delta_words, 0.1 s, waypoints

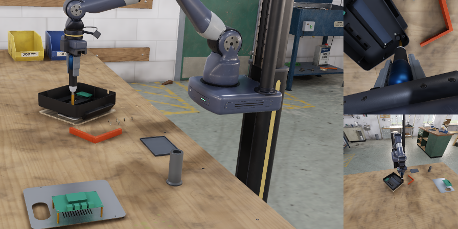R -322 463 1695, -1 100 -1, 63 0 -78, 35. Base. Camera 664, 3 33 94, 100 -8 0

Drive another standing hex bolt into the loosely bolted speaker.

R down 2 close 35 B500500500
